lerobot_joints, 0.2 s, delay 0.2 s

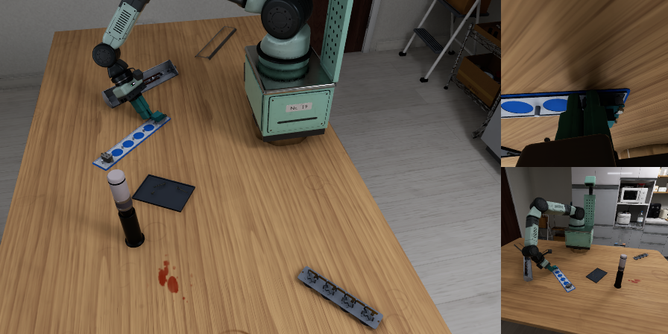R joints 37 73 29 81 -20 61 30, 432 -127 24, -39 34 -85, -59 -81 -5, 6. Camera 345 1025 859, -17 -70 -70, -98 22 2
{"j1.pos": 36.8, "j2.pos": 73.4, "j3.pos": 29.3, "j4.pos": 81.3, "j5.pos": -19.8, "j6.pos": 61.1, "j7.pos": 30.0, "grip.pos": 7}

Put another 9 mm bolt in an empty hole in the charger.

{"j1.pos": 36.7, "j2.pos": 73.6, "j3.pos": 29.2, "j4.pos": 81.2, "j5.pos": -19.8, "j6.pos": 60.9, "j7.pos": 29.9, "grip.pos": 0}
